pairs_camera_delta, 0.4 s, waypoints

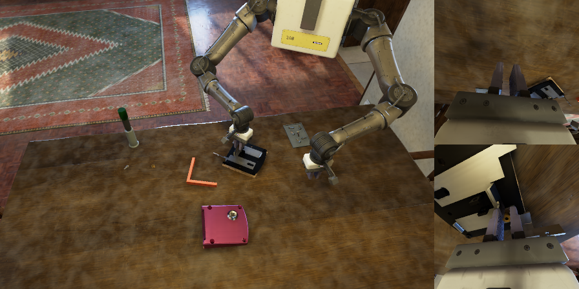R 105 1 1362, -1 70 71, -81 -43 41, 16. L 375 114 1147, 2 65 76, -99 12 -7, 16. Base. Camera 1095, -1 -63 -77

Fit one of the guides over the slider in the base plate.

R: position x=+1 y=-1 z=+2 grip=-8 | L: position x=-1 y=+0 z=+0 | base forward=+0 left=+0 turn_left=+0.0
